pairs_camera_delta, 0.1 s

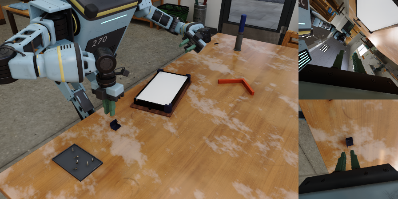R -148 45 961, 0 84 54, 85 28 -44, 15. L 167 -247 1220, -59 44 -67, 70 70 -16, 29. Base. Camera 645, 0 -84 -55

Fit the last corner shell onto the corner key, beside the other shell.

R: position x=-4 y=+7 z=+0 rotation rx=+0.1 ry=+2.5 rz=+1.6 | L: position x=+0 y=+0 z=+0
